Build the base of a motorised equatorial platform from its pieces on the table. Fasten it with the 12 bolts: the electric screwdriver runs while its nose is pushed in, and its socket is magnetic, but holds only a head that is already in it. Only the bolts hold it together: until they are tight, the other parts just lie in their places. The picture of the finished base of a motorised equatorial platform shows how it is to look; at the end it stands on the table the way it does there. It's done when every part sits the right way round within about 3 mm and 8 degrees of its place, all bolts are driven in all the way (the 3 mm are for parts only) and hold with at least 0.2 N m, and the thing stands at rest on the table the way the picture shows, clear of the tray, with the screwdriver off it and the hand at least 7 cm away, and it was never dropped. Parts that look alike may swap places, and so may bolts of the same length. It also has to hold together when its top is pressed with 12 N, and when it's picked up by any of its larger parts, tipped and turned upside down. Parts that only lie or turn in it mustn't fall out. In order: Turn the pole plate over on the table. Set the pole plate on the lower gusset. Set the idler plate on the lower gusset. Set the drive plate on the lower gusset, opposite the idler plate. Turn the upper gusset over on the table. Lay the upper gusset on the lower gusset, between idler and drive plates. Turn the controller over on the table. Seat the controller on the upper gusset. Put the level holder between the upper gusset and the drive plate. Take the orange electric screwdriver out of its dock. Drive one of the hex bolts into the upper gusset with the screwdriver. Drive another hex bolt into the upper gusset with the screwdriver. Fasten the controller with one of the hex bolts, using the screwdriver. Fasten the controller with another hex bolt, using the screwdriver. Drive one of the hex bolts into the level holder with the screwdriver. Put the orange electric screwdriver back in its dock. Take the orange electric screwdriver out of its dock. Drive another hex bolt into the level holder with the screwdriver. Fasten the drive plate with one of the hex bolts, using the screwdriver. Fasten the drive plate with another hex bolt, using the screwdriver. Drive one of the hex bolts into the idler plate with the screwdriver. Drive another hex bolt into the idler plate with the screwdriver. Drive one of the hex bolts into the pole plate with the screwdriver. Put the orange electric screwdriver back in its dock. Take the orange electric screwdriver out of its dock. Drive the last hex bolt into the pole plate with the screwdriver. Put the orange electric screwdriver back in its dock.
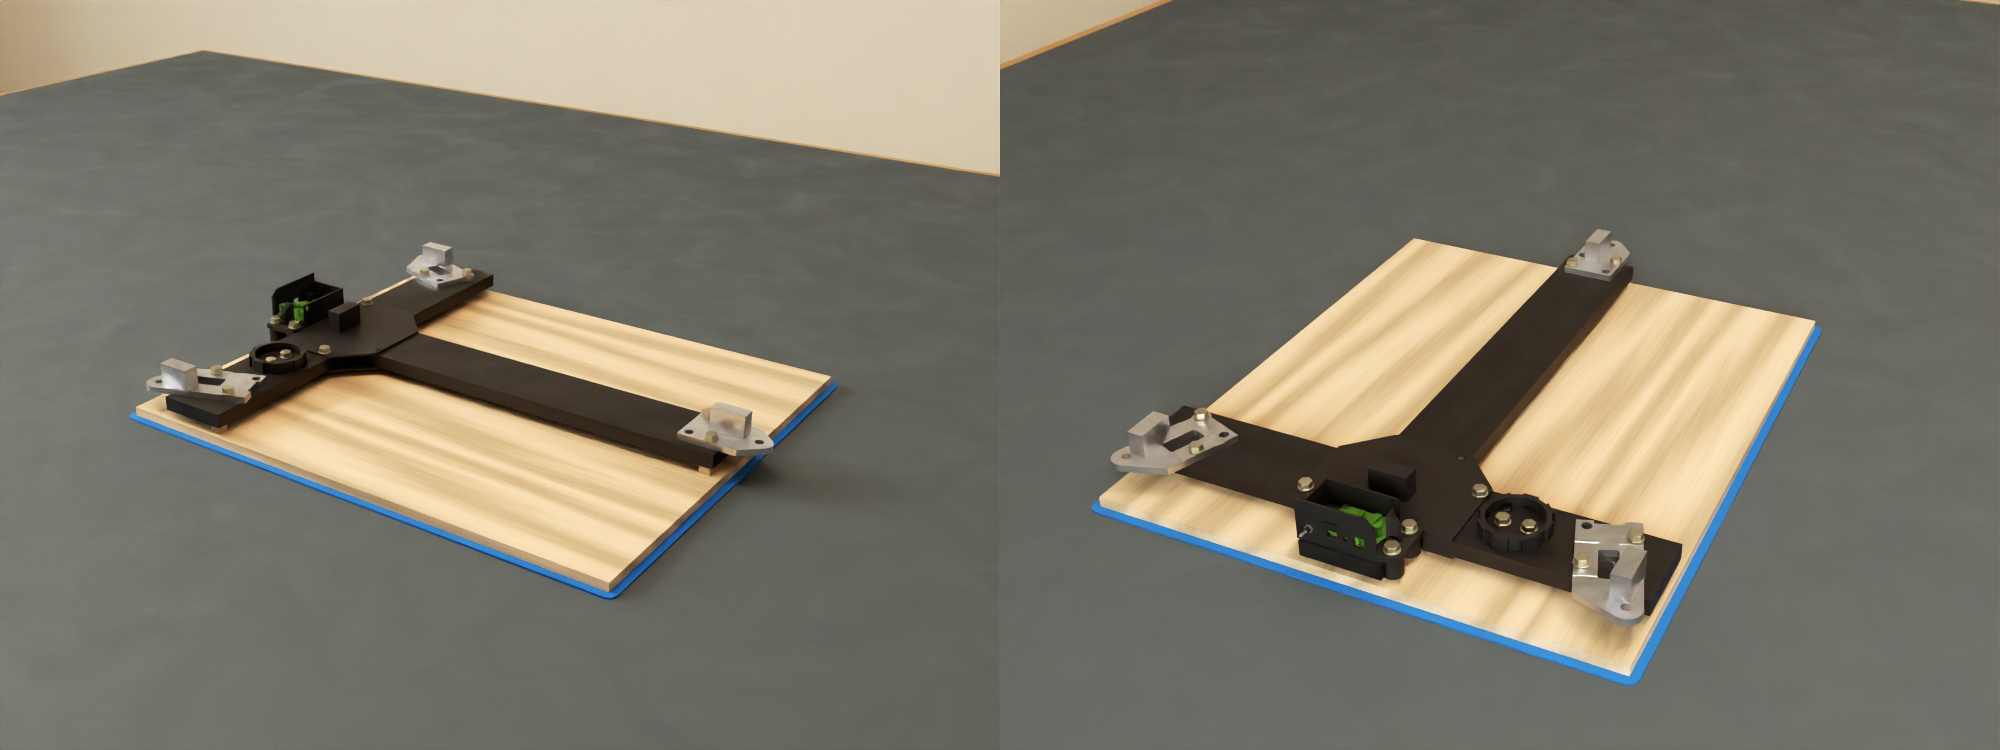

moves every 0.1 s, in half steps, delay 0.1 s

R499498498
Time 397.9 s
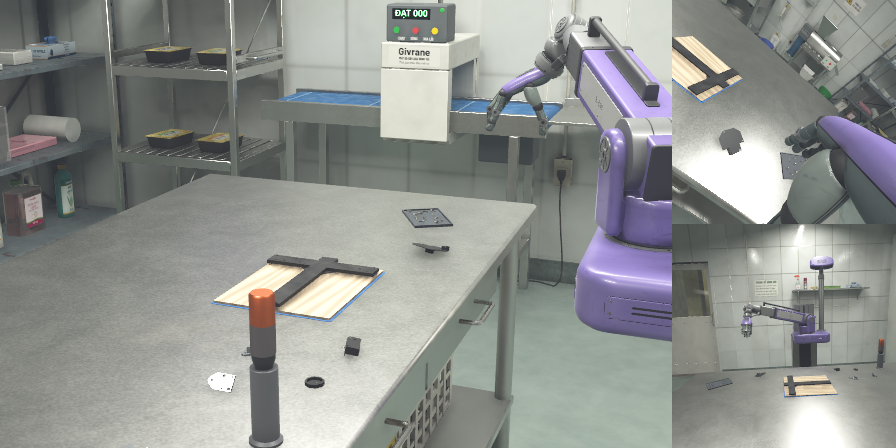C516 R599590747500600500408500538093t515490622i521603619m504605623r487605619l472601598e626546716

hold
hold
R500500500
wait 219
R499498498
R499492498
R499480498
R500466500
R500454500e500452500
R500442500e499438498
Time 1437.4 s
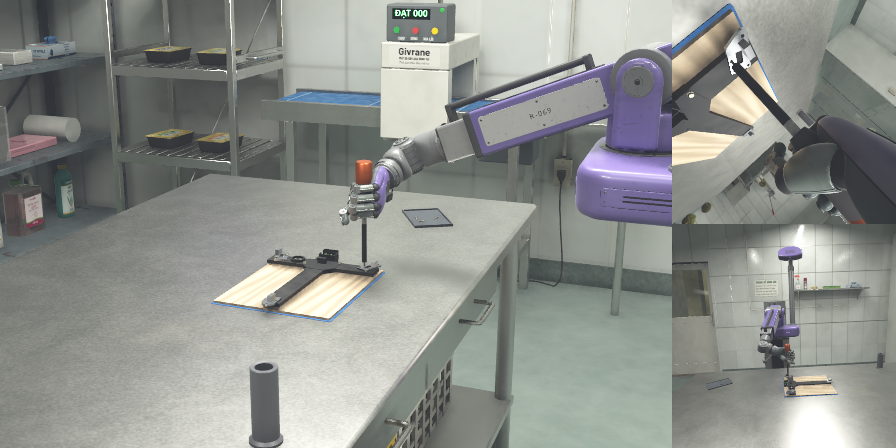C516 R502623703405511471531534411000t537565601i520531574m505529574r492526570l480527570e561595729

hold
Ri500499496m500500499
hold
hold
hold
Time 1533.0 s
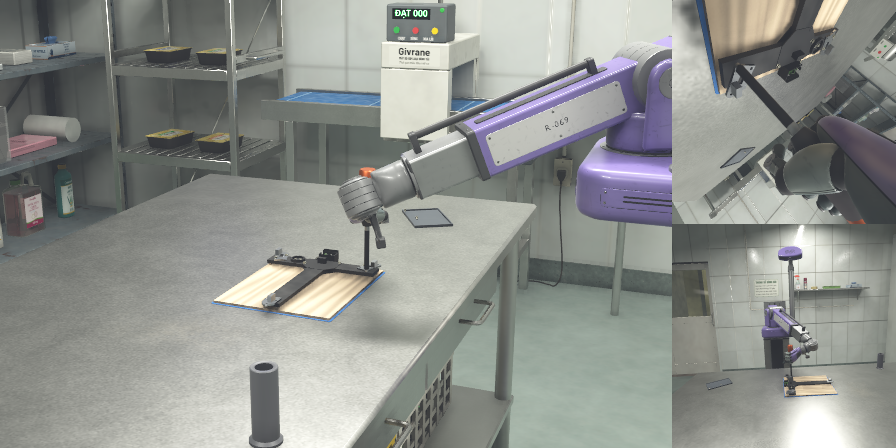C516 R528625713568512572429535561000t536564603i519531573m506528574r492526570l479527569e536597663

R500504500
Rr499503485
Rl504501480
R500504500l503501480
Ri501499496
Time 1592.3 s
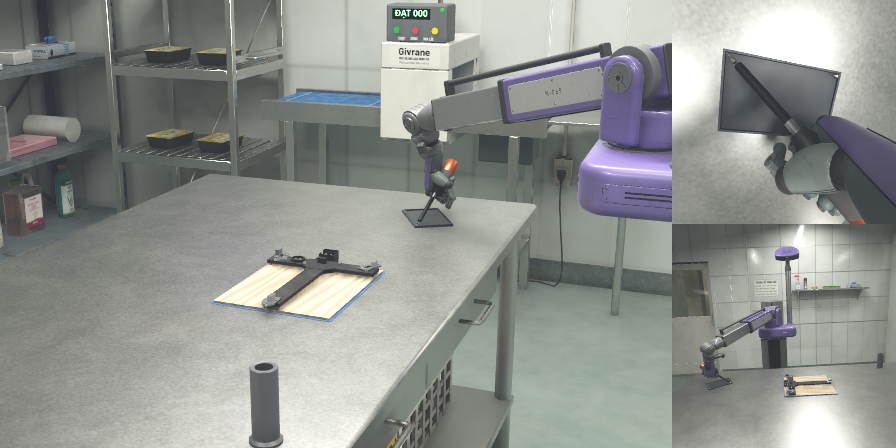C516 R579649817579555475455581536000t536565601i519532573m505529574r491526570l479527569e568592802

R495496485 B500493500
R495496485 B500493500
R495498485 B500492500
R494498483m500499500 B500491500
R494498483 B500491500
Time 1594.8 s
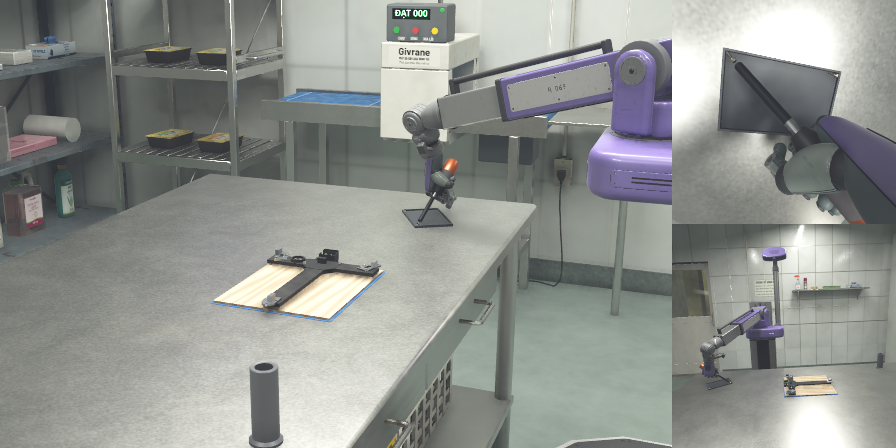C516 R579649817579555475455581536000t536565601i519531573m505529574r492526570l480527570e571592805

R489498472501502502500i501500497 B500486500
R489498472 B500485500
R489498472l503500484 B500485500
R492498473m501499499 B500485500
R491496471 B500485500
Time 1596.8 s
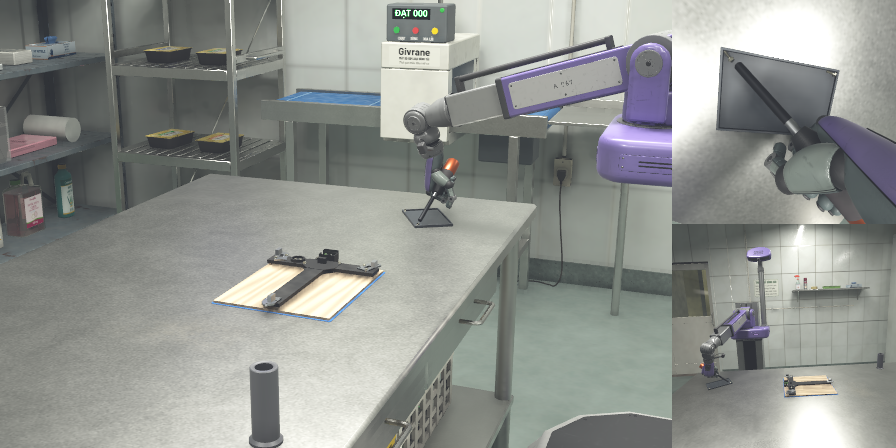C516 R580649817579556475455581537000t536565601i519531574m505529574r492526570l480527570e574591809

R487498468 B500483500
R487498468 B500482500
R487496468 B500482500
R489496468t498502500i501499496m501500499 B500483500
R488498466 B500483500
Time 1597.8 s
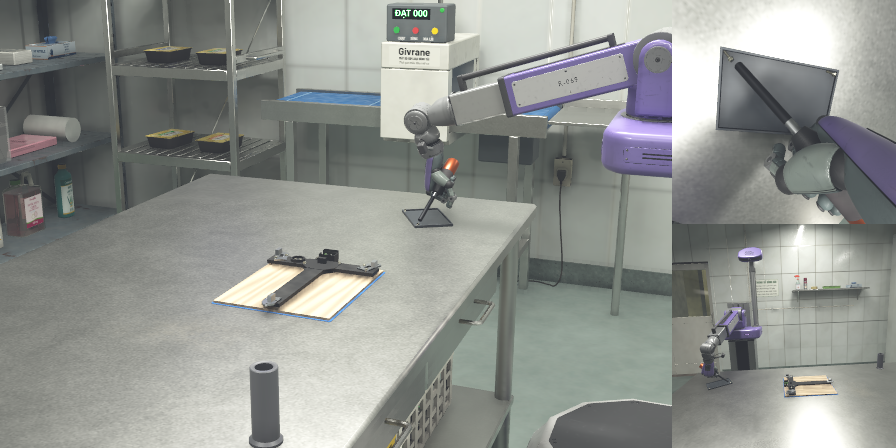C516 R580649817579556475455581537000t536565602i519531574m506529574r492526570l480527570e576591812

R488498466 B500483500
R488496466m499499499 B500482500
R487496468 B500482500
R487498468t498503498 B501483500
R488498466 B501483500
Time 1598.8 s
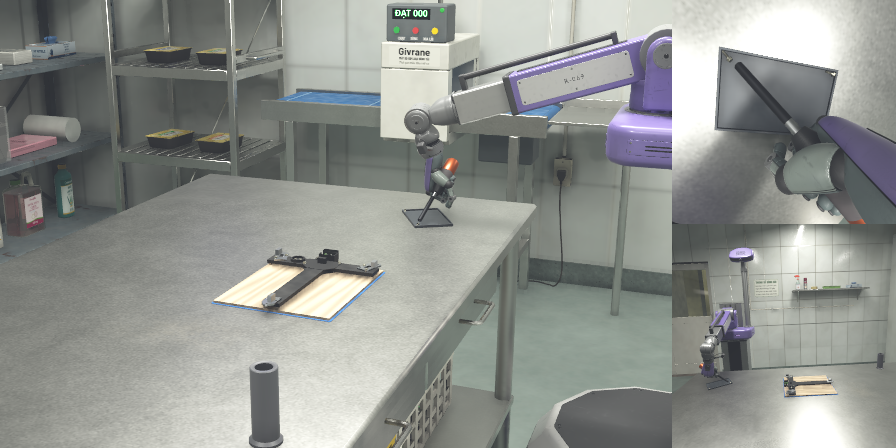C516 R580649817579556475455581537000t536565601i519531574m505529574r492526570l480527570e577591815

R489498468 B500483500
R487496468m501500499 B500483500
R487496468 B500483500
R488498470l504501483 B500483500
R487498468 B500483500
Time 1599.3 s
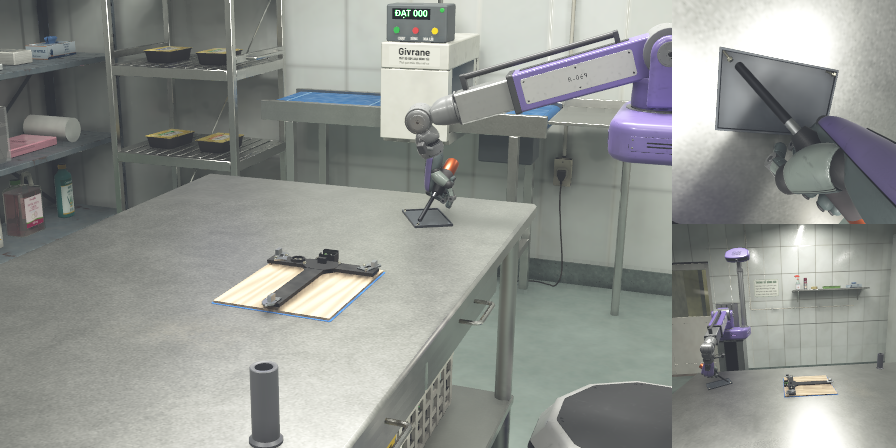C516 R580649817579556475455581537000t536566601i519532573m506529574r492526570l480527570e578591817

R488496470t498502499i500499497 B500483500
R488496470r499503484 B500483500
R490496469 B500483500
R490498469l503500484 B500484499
R488498470m499500499 B500484499
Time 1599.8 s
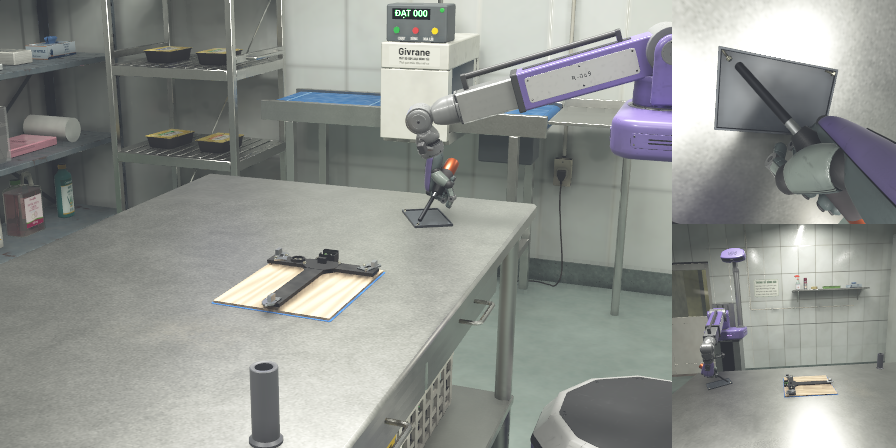C516 R580649817579556475455581537000t536566601i519532574m506529574r492526570l480527570e578591818

R489496472 B500484500
R489496472i501498497 B500484500
R489498472 B500484500
R489498472t498502500l503500484 B500484500
R491496471i501499496 B500485500
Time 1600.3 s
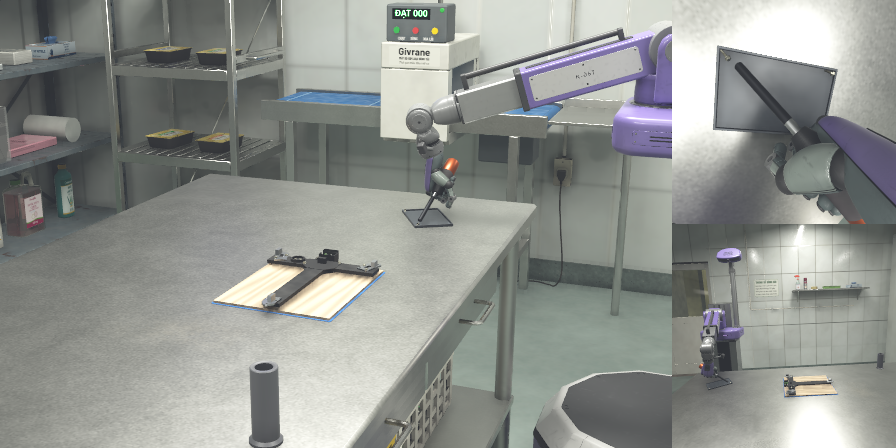C516 R580649818579556475455581537000t536565601i519531574m505529574r491526570l479527570e578591820

R489496472r500503484 B500485500
R489496472m501499499 B500485500
R490496474 B500485500
R490498474t498503498 B500485500
R490498474 B500486500
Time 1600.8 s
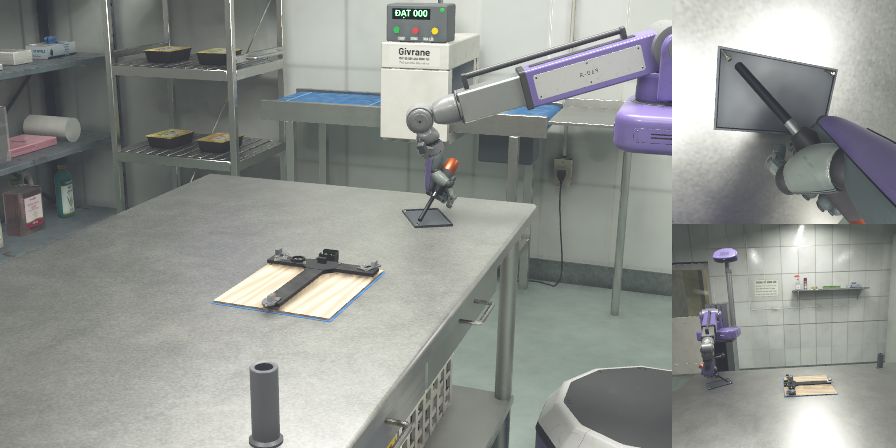C516 R580649818579556475455581537000t536565602i519531574m506528574r492526570l479527570e579591821

R492498475 B500486500
R491496476 B500486500
R491496476t498503498 B500486500
R490496474m500501500 B500486500
R492498477 B500487500
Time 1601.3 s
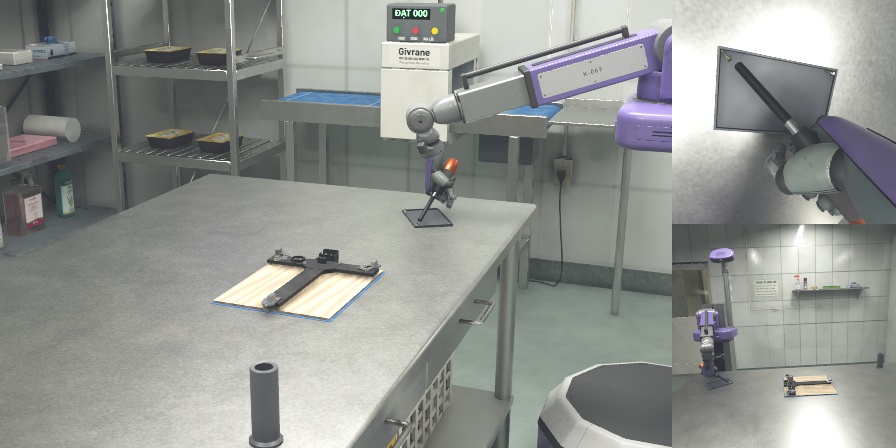C516 R580649818579556475455581537000t536565602i519531574m506528574r492526570l479527570e579591822

R492498477 B500487500
R493496477m499500500 B500487500
R492496479 B500487500
R492496477 B500488500
R492496477m500500499 B500488500
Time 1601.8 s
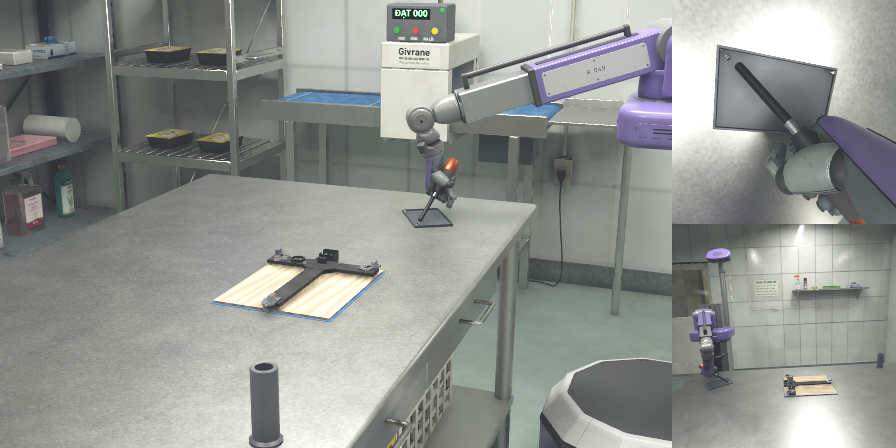C516 R580649818579556475455581537000t536565601i519531574m505529574r492526570l479527570e579591824

R492498479 B500488500
R493498481 B500488500
R493496481 B500489500
R493496481 B500490500
R493496481 B500490500
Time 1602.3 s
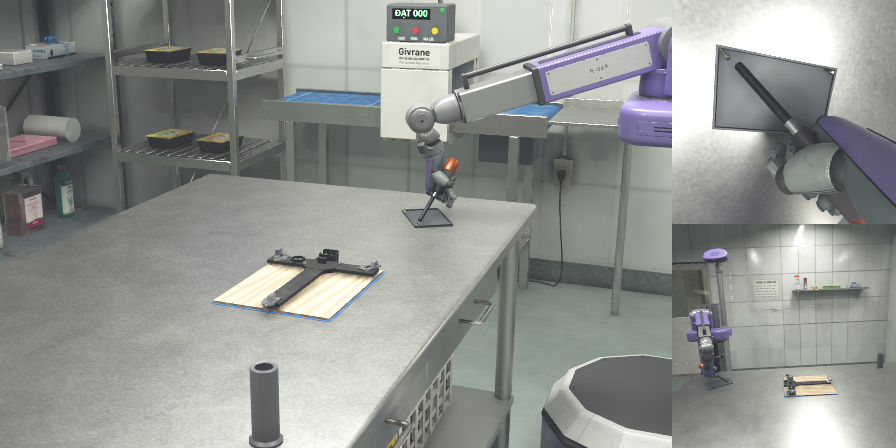C516 R580649818579556475455581538000t536565601i519531574m505529574r492526570l479527570e579591825

R493496481 B500489500
R494496483t499502499m501500499 B500490500
R494496483 B500490500
R494498483 B500491500
R495496485l504500483 B500491500
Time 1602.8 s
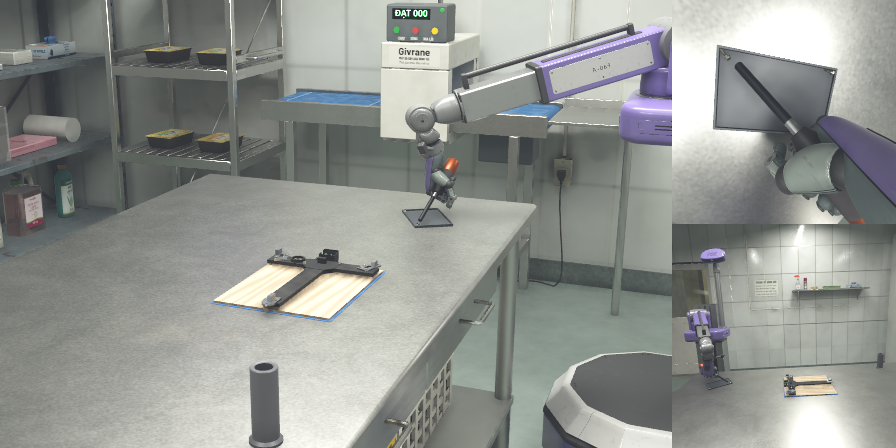C516 R580649818579556475455581538000t536565601i519531574m506529574r492526570l479527570e579591825

R495496485 B500491500
R496496486 B500491500
R496498486 B500492500
R494496487 B500493500
R493496486 B500493500
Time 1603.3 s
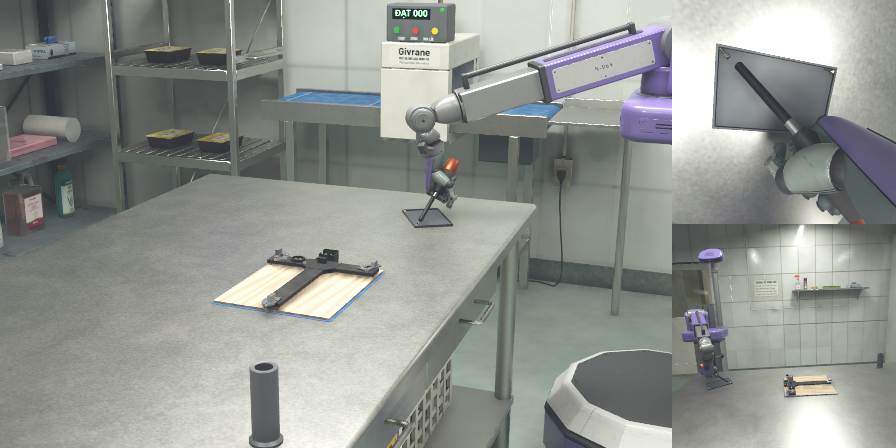C516 R580649818579556475455581537000t536565601i519531573m506529574r492526570l480527570e579592826

R496496486m499499499 B500493500
R497496488 B500493500
R498496490l503500484 B500493500
R498498490 B500494500
R498498490 B500494500
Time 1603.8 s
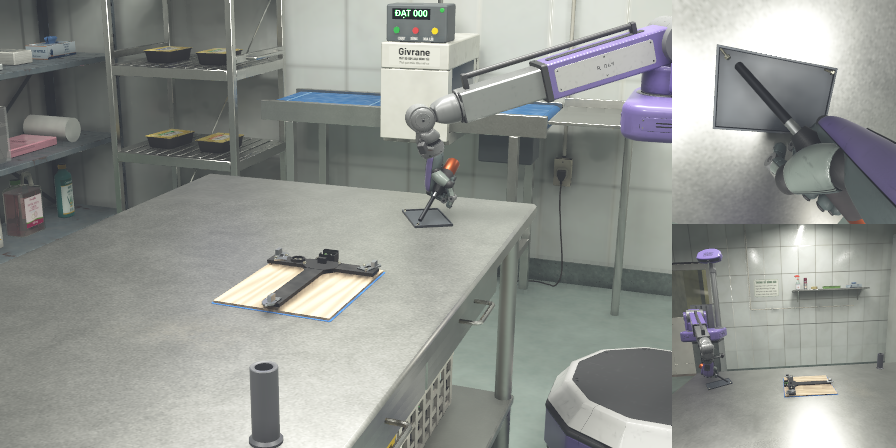C516 R580649818579556475455581537000t536565601i519531573m505528574r492526570l480527570e579592827

R496496491 B500494500
R497496493m500501500 B500495500
R498496492t498502499 B500496500
R498496492m501501500 B500496500
R499496494 B500496500
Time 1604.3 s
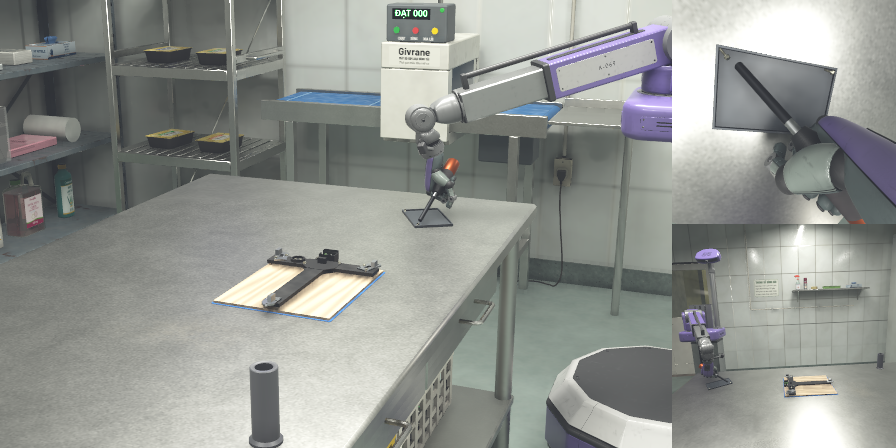C516 R580649818579556475455581538000t536565601i519531574m505529574r492526570l480527570e579592827

R500496496i501500496 B500496500
R500498496 B500497500
R498496496m500500499 B500497500
R497496495 B500497500
hold
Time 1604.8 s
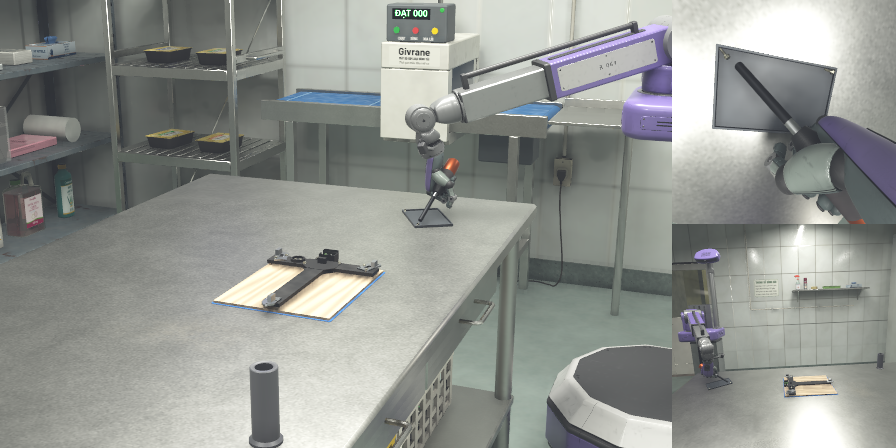C516 R580649818579556475455581538000t536565601i519532573m506529574r492526570l480527570e579592827

R501498497 B500499500
Ri501499497 B500498500
Rr499503484
R501496502
Rm499499499
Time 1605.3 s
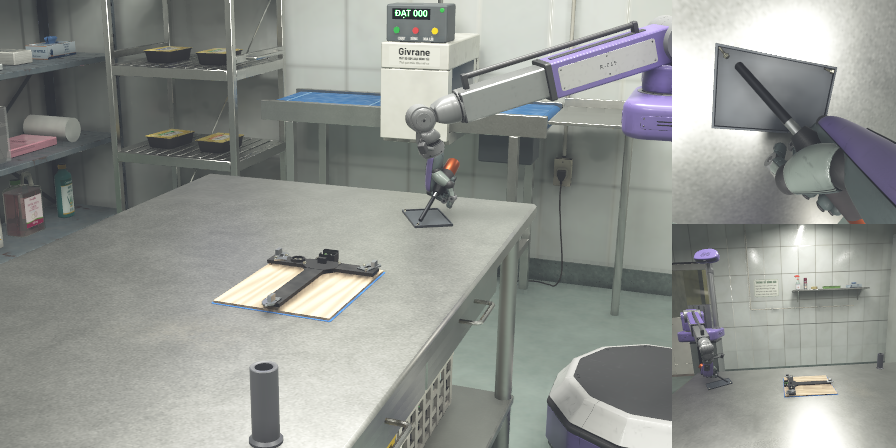C516 R580649818579556475455581537000t536565601i519532574m506529574r492526570l480527570e579592828

hold
hold
hold
Ri501498496
hold
Rr500503484
Rm501500500
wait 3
Rl503500484
Ri501499496m500501499
hold
R501490502
R503480501498500501500
R504480498494502501500
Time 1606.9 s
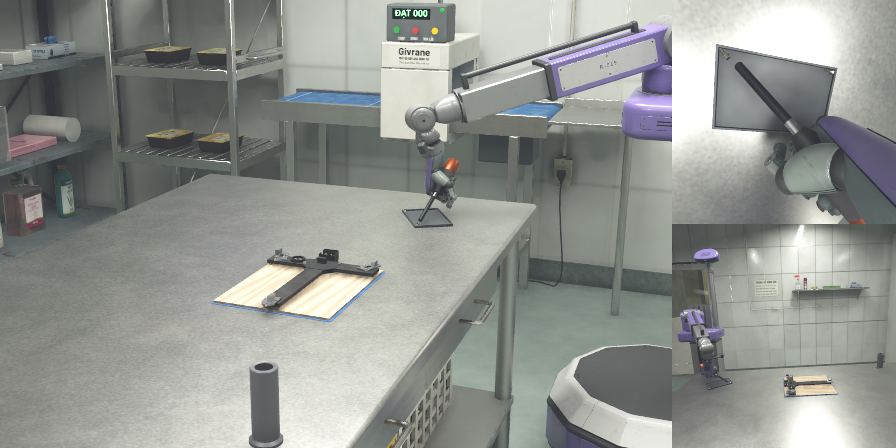C516 R580649818579556475455581537000t536565601i519531574m506529574r492526570l480527570e579591827

R505488497486506502500
R507502497481508502500
R508514494480508501500
R506520495485506501500
R504522498492504502500m499500500
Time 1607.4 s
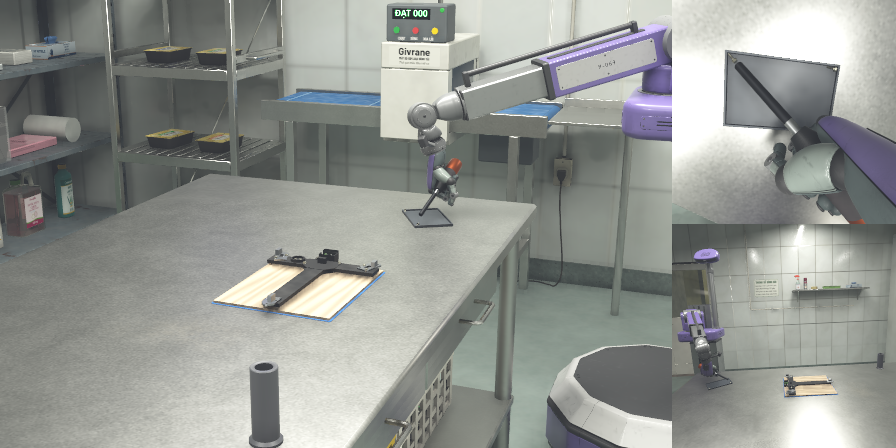C516 R581648816577552464456585529000t536565601i519531574m506529574r492526570l480527570e581592833

R503518501
hold
hold
Rt498503499m500499499
Ri500500496
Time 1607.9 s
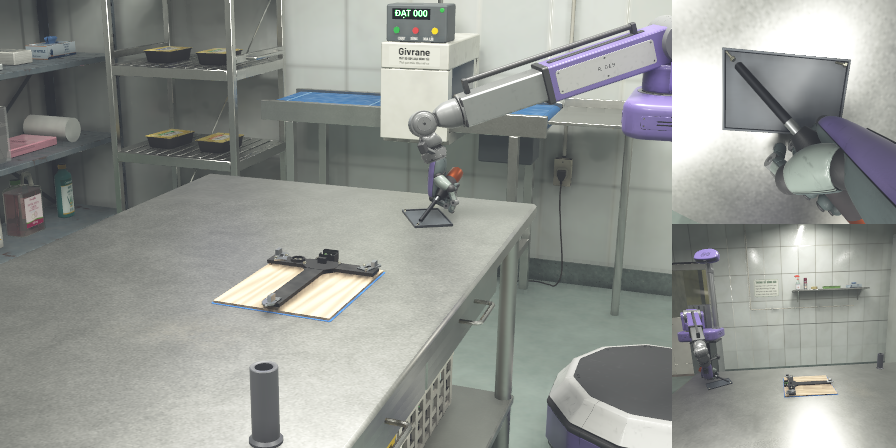C516 R581652816577551461457586526000t536565602i519531574m505529574r492526570l480527570e581596834

hold
Rm501500500
hold
hold
Ri501499497
hold
hold
Rt498502499
hold
hold
hold
Rm500501499
Ri501498497
hold
hold
Rm499500499
hold
Ri501499496l503500483
hold
hold
hold
hold
Rm501499500
Rr499503484
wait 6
Rm500501499r500503484
Ri502499496
Rl504501483
hold
Rt498501499i501499496
Rt498501500
Rt498500500
Rt498501500m499500500l503500483
hold
hold
Rt497502499
hold
hold
Rt497503499i500499496
Rm501499499
Rt497503499
Rl503500484
Rt497503498
R504500498499504503500
R506502493497506504500i501499496m500500499
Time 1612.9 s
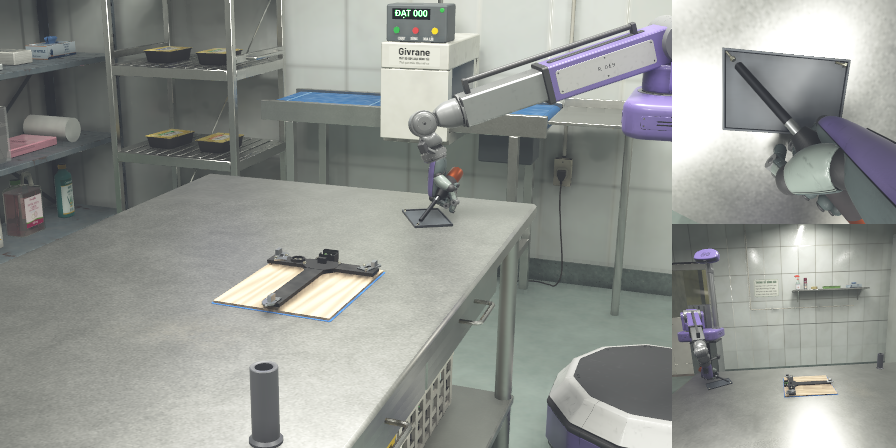C516 R581652816577551461457586526000t535565602i519531574m506528574r492526570l479527570e581596834

R506504490495508504500
R506504488495510504500
R505504491497508504500i502499496
R501502493m500501500
R500502496
